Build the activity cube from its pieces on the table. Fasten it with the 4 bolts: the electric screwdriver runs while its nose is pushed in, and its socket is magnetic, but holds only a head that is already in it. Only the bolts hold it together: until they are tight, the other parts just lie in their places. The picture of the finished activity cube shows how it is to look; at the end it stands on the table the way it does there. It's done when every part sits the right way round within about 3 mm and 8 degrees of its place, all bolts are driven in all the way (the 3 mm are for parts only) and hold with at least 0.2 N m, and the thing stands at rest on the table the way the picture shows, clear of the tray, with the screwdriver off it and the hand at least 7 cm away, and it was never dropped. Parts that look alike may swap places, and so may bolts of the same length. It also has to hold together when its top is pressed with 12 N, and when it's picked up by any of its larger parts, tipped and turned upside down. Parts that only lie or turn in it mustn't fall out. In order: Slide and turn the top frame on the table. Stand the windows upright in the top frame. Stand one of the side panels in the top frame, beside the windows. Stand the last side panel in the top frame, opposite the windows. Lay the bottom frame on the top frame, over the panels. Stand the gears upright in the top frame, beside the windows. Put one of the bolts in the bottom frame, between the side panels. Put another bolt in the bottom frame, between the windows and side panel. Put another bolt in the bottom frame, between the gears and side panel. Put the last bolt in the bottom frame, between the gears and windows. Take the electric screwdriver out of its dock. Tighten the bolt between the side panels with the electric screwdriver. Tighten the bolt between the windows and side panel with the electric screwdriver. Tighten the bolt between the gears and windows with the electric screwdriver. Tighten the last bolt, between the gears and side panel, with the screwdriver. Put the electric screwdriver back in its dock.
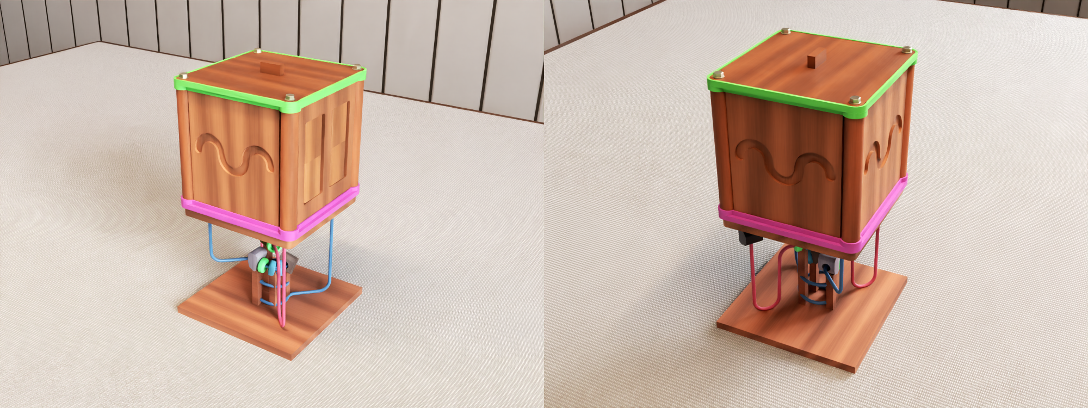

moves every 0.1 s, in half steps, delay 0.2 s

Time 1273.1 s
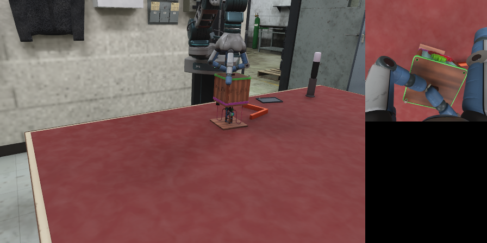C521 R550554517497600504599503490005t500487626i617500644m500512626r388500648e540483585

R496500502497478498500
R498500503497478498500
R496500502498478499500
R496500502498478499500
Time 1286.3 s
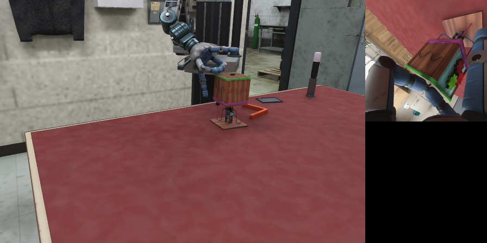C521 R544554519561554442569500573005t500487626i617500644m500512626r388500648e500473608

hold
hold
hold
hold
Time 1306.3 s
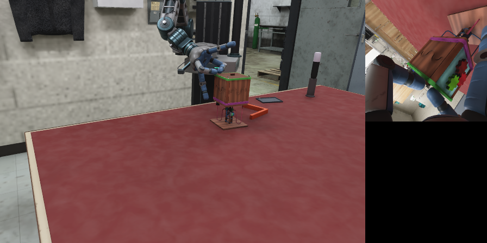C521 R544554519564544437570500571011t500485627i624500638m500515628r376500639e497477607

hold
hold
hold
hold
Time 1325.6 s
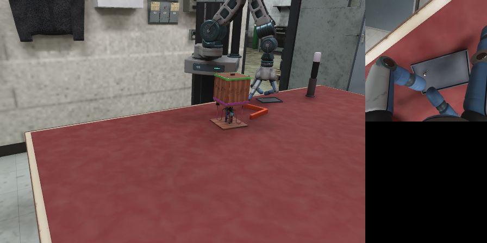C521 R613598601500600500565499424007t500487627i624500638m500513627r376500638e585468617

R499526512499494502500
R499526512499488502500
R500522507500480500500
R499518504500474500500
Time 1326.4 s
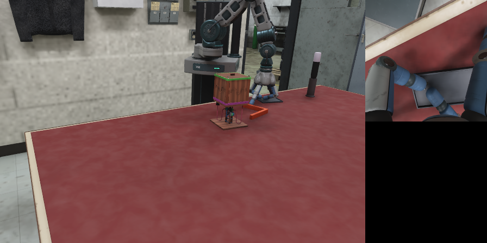C521 R613605604500600499578499437007t500487627i627500635m500513627r373500635e590473616

Ri493500507r506500506
Ri492500508r507500507
Ri491500508r508500508
Rt500499502i490500509m500500502r509500509
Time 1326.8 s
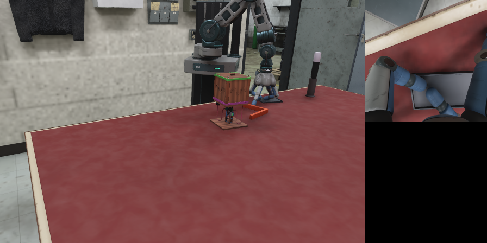C521 R614606604501600500582499443006t500488626i629500633m500513626r370500631e590474616

Re520504497
R495512504i491500508m500501502r511500510
R493514507i491500508r512500511
R490514508t500504501i493500507m500495501r508500508
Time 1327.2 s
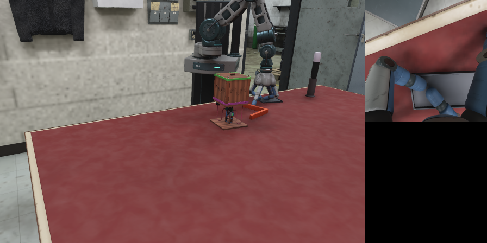C521 R614606604501600500582499443006t500488627i629500633m500512627r370500632e590473616

Ri495500505r506500506
Rt500505500
Rt500500501m500500501
hold
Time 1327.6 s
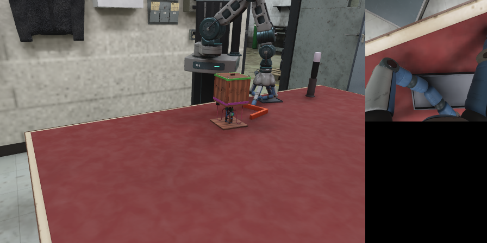C521 R613606604501600499583499444000t500492627i629500632m500508627r370500632e591473616

Rt500499500i493500507r507500507
Rm500500501
Rt500500501
Rr508500508
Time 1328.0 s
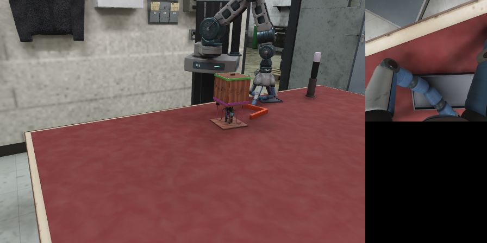C521 R613606604501600499583499444000t500492626i630500632m500507626r370500632e591473616

Rm500499500
Rt500501499m500498498
hold
hold
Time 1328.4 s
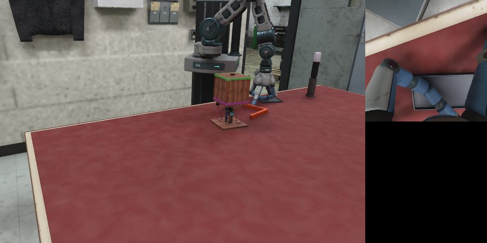C521 R613606604501600499583499444000t500492626i630500632m500507626r370500632e591473616

Rm500498498
R494508505t500502499m500497498
R494502505
R495496504r507500507
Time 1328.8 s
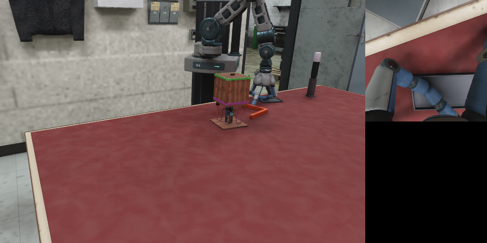C521 R613606604501600499583499444000t500493626i630500632m500507626r370500632e591473616

R496490502
R500480500i494500506r506500506
R501472498i494500506r506500506
R502472497i493500506r507500506
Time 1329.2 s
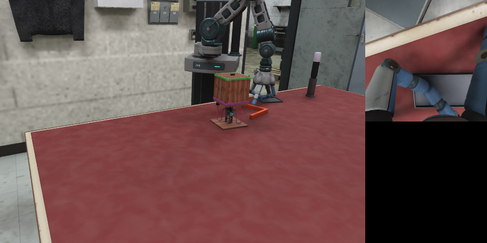C521 R613604605500600499584499445000t500493626i625500637m500507626r375500637e590472616

R502480497i493500506r507500506
R501490498i493500505r507500505
Ri493500505r507500505
R500500500i493500505r507500505
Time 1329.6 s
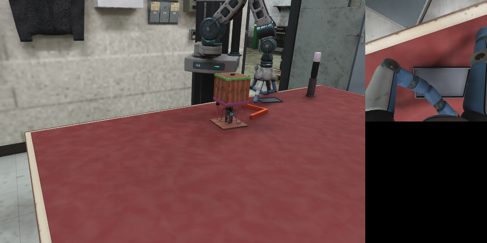C521 R613599604500600499584499446000t500493626i618500643m500507626r382500643e587468618

Ri493500505r507500505
Ri493500505r507500505e508498499
Ri493500504r506500504
Rr503500502
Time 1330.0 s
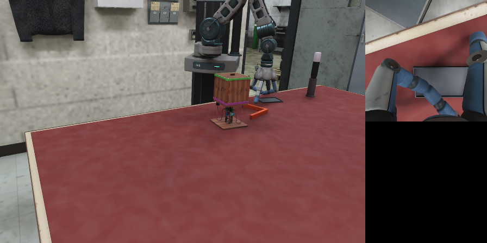C521 R613599604500600499584499446000t500493626i609500650m500507626r391500650e587468618

Rr501500500
Ri496500502r499500499
Ri496500502r501500500
Ri496500502r503500502
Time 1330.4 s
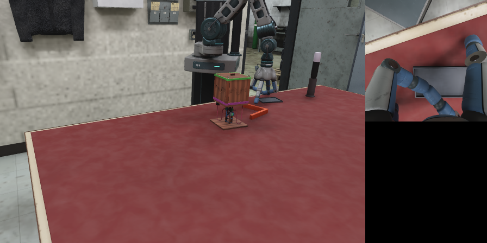C521 R613599604500600499584499446000t500493626i603500653m500507626r395500653e588468618

Ri497500501r504500502
Ri497500501
hold
Rr502500501
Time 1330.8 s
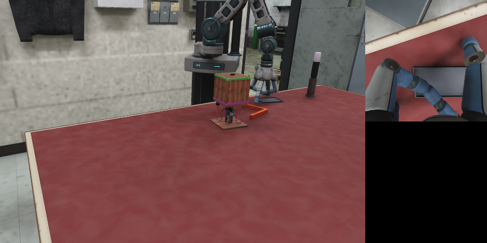C521 R613599604500600499584500446000t500493626i598500655m500507626r399500654e588468618

Rr503500501
hold
Rr502500501
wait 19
R498496499
R494484498500502500500
R485468497500506500500
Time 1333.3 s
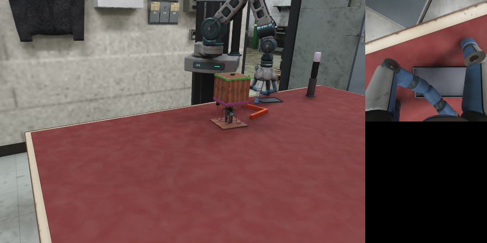C521 R613599604500600499584500446000t500493626i597500656m500507626r402500656e588468618

R474448492500510500500
R466430486500514500500
R458418480502518501500t500501499
R452416474502520501500
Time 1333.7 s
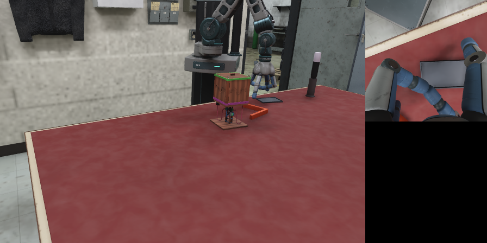C521 R609590603500600499581499442000t500493626i597500656m500507626r402500656e581463620

R448420466500520500500
R446426459502520501500
R446434452502520501500
R446440448500518503500
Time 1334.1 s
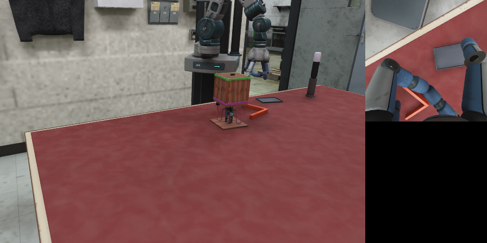C521 R600575598501600499573499432000t500493626i597500656m500507626r402500656e562454625

R445444442499518502500
R446450438500520500500
R445456432502520501500
R446462428500520503500
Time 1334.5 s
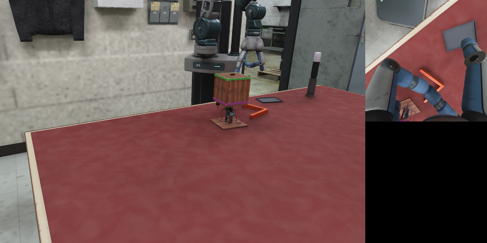C521 R587560586500600499561499421000t500493626i597500656m500507626r402500656e549452628

R446466423499520502500
R447472419500520500500
R448476417500520500500
R449482415499518502500
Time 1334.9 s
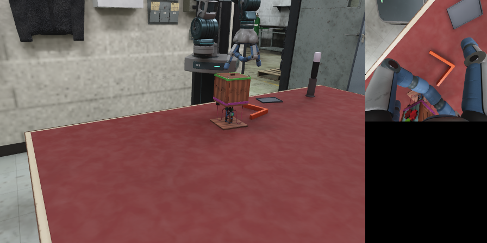C521 R575552570500600500549500413000t500493626i597500656m500507626r402500656e544452626

R453486413499512502500
R456492410498508499500
R460498408
R464502409499502502500
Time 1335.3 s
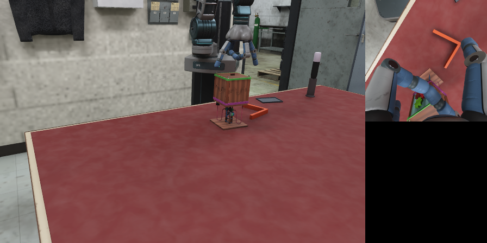C521 R565548552500600500539500408000t500493626i597500656m500506626r402500656e542455616

R473506410
R480512410t500502499
R488518416
R496520426
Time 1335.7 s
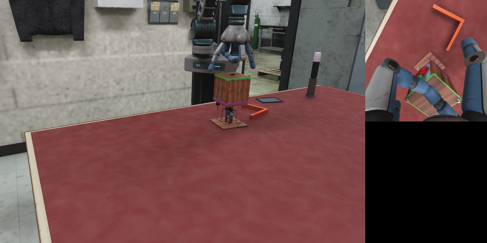C521 R558548535500600501537501407000t500493626i597500656m500506626r402500656e542463601

R504516446
R506510467
R505504486
hold
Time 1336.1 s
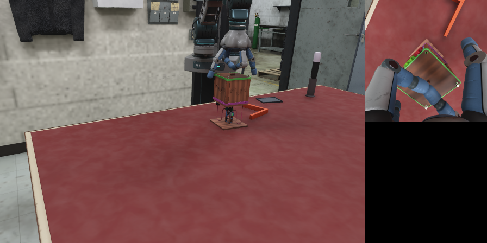C521 R556552518500600501537501407000t500493627i597500656m500507627r402500656e544474588

hold
R500500500498500499500
R500500500
hold
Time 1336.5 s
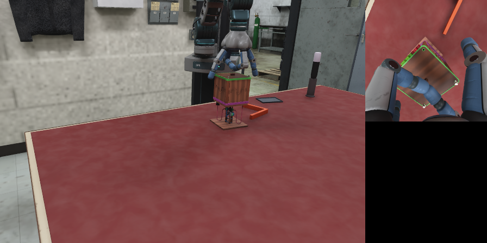C521 R556553517499600500537500407000t500493627i597500656m500507627r402500656e545475587

hold
hold
hold
hold
hold
hold
hold
hold
hold
hold
hold
hold
hold
Rm500497497
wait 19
R500502500
R500506500
R499510502
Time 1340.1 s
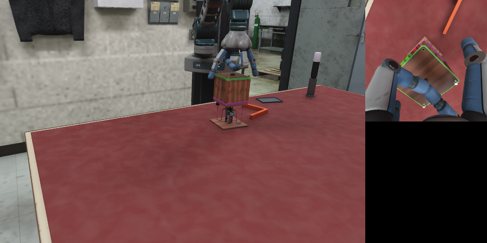C521 R556553517500600500537500407000t500493627i597500656m500507627r402500656e545475588

R499510502
R499508502
hold
R500502500
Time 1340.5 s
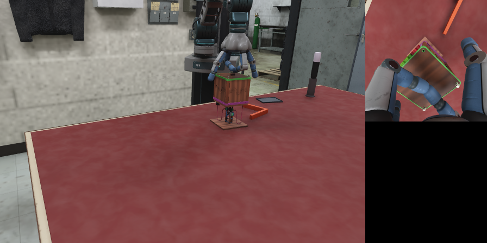C521 R556555517500600500537500407000t500493627i597500656m500507627r402500656e545475587

hold
hold
Ri501500500m500497498
Ri504500498r497500498e509498501
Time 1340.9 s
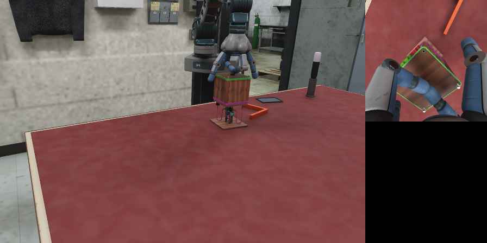C521 R556555517500600500537500407000t500494626i597500656m500506626r402500656e545475587

Rt500501499i505500498m500498498r496500498
Ri503500499m500499500
Rt500499500i499500500m500501500r500500501
Rt500497500m500503500r502500501
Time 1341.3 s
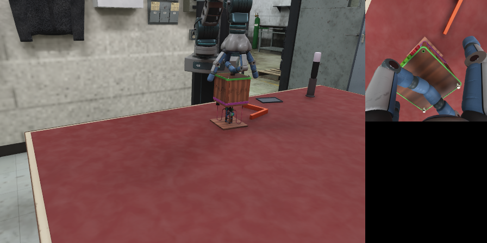C521 R556555517500600500537500407000t500494627i601500654m500506626r400500654e546475587

Rt500495500m500506500r502500501
Rt500493500i509500495m500507500r492500495
Rt500495501i517500490m500506501r483500489
Rt500497501r482500488
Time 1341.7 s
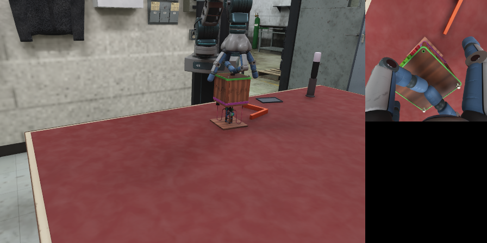C521 R556555517500600500537500407000t500491626i599500655m500509627r401500655e546475587

Ri512500491r486500490
R498500499501500498500i510500492r491500492
R497500498502500497500i508500494r494500495
R492502497502500494500
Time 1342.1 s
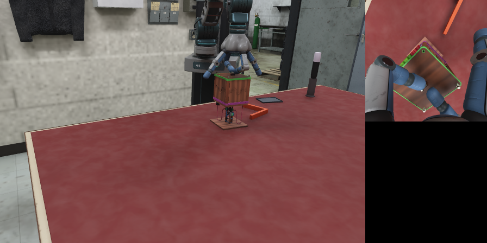C521 R556555517500600500537500407010t500485627i617500644m500515627r381500642e546475587

R491504496504500491500i503500498r498500498
R492504497504500491500
R494506498503500492500
R497506500
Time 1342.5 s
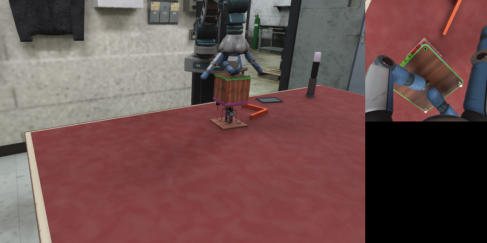C521 R555556517505600502537500407010t500485627i624500638m500515627r377500639e543477586

hold
hold
hold
hold
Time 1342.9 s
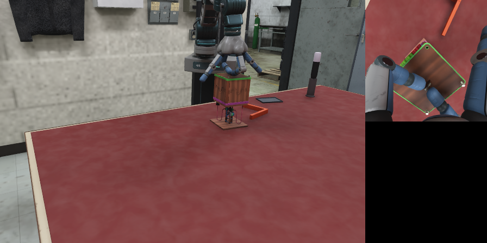C521 R554557517507600503537500407010t500485627i624500638m500515627r376500638e541478585

hold
R500500500
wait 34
R500502500501500498500
R502502501
hold
hold
hold
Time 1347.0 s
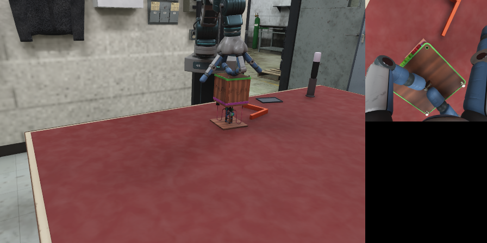C521 R555557517508600503537500407010t500485627i624500638m500515627r376500638e541478584

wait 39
Rt500501499i498500502m500498498r501500501
Ri496500503r503500503
Ri495500504m500498499r505500504
Ri495500504r505500504
Ri493500505r504500503
